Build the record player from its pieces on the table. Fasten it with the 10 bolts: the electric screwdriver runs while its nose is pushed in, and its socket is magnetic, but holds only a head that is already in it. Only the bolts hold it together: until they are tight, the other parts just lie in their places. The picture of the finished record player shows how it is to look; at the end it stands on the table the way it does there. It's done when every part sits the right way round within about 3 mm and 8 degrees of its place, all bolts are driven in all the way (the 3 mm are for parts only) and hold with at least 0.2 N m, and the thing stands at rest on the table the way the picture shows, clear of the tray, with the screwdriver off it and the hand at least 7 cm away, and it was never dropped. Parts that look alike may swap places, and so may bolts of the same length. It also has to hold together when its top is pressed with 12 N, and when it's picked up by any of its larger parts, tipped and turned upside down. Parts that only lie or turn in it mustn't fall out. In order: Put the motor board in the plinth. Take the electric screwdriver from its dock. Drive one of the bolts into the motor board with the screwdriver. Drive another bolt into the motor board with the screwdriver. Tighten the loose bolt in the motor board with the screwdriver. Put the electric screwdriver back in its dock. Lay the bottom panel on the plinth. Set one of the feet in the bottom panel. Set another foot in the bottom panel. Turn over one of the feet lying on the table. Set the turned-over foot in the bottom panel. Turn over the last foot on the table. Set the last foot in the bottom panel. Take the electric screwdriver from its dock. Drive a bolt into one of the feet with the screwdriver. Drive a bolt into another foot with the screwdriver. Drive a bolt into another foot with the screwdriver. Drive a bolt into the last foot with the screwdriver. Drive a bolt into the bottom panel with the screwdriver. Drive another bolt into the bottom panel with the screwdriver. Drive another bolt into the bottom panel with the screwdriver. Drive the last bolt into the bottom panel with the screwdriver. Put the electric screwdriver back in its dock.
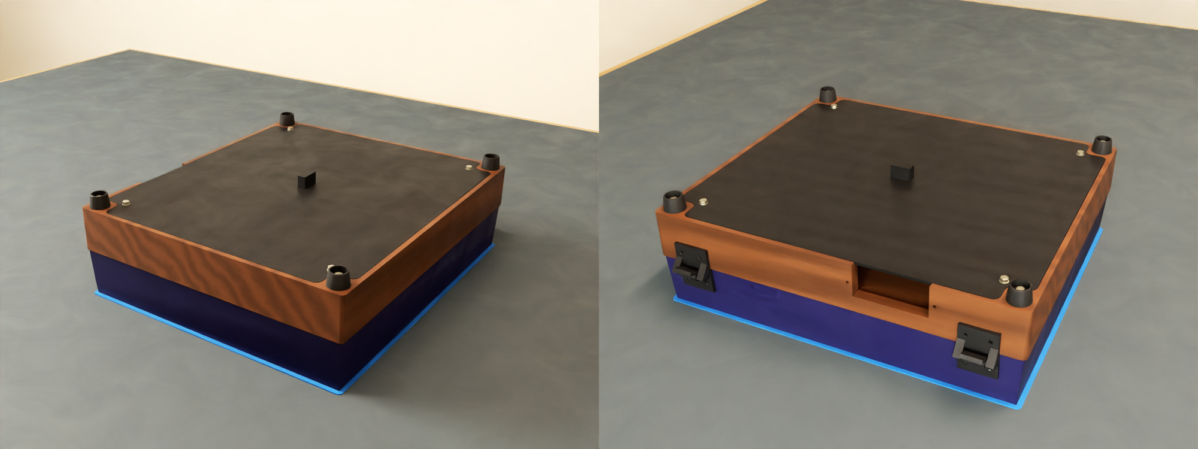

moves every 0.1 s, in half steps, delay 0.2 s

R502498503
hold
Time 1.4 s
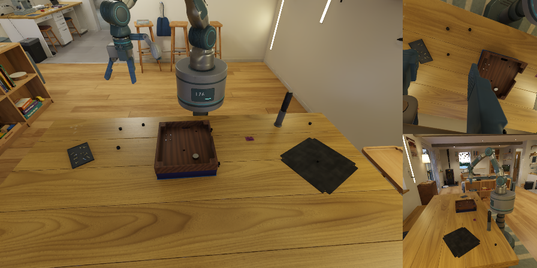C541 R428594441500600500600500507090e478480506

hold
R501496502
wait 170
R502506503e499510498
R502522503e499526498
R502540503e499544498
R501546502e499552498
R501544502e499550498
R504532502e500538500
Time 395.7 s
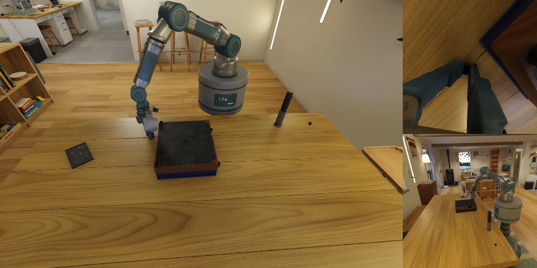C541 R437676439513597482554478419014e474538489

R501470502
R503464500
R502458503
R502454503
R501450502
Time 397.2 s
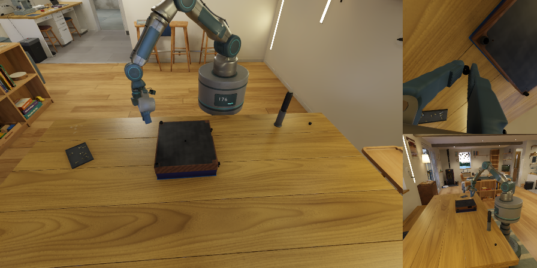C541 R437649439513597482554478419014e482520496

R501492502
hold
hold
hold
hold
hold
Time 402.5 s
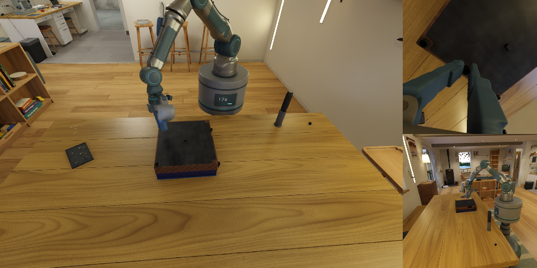C541 R462646420513598482554478419014e497517485

R544496469
R544496469
R543498470
R543498470
R544498469
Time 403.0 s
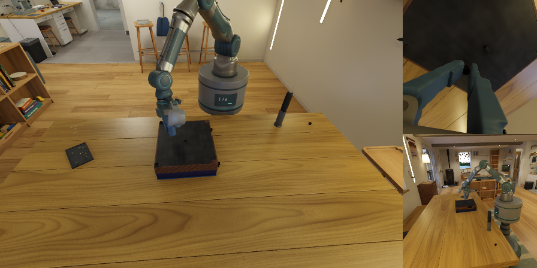C541 R472646412513598482554478419014e502517482

R545498470
R545496470
R545496470
R545498470
R545498470
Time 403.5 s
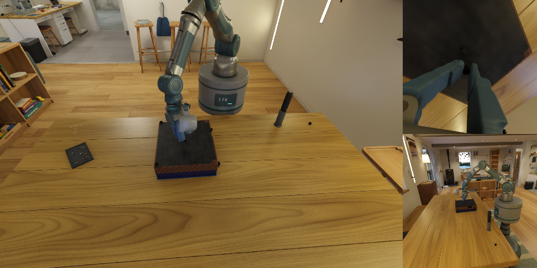C541 R484646403513598482554478419014e509518477

R544496469
R544496469
R545498470
R544498469
R546496468
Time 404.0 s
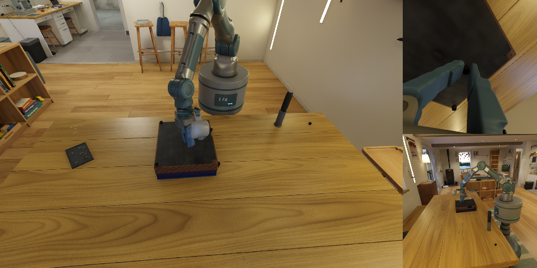C541 R494646395513598482554478419014e513520473

R544496469
R545498470
R544498472
R545496470
R543496470
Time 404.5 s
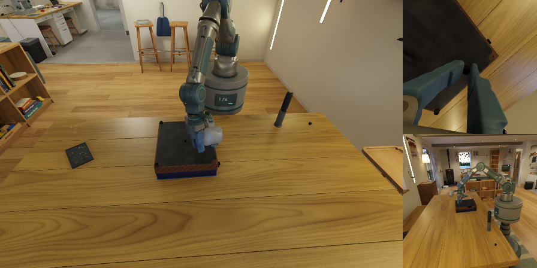C541 R505647387513598482554478419014e519522469

R541496471
R535498476
R530496480
R520496487
R514496492
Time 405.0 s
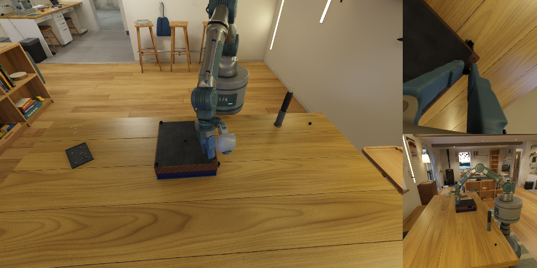C541 R516647379513598482554478419014e525526465

R509498498
hold
hold
hold
hold
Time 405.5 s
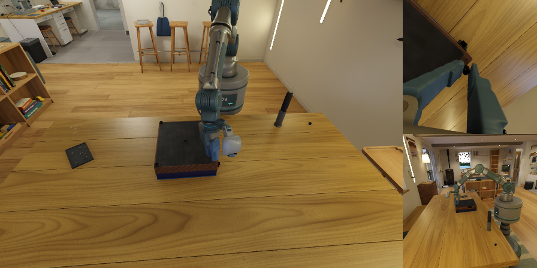C541 R519646377513597482554478419014e526527464

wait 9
R501498502
R507502502
R512510503
R517520502
R515526503
R512524503
R506514505
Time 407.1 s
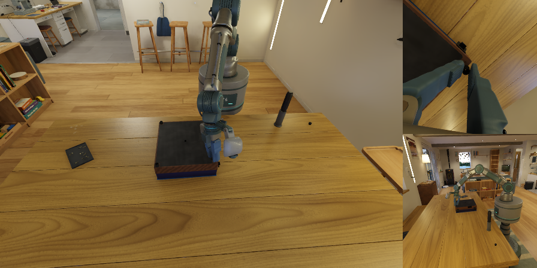C541 R521649377513597482554478419014e527528463

R504506505
hold
hold
hold
hold
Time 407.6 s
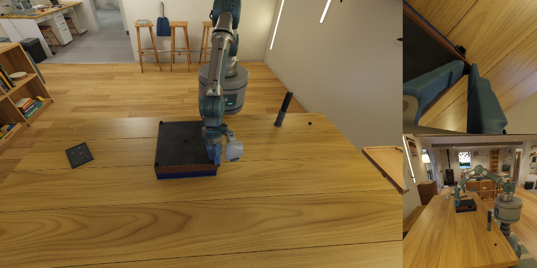C541 R522653377513597482554478419014e528529462

hold
R501500502
R501502502
R501502502
R502502503
R502502503
R501498502
hold
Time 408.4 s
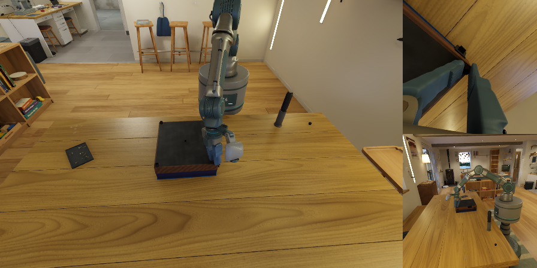C541 R522654377513597482554478419014e527530462

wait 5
R502498503500500500514
R502498503500500500507
hold
hold
hold
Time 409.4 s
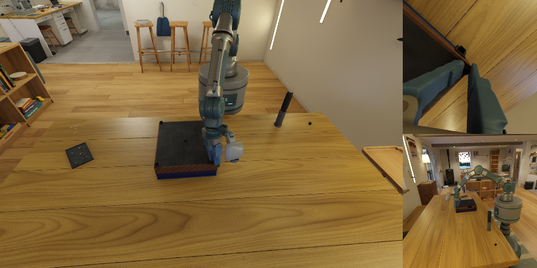C541 R522654377513598482554478419021e528530462

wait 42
R501496502
R503494500
R504490499
R504484499
R507476500498498501519
R518466504498492501500
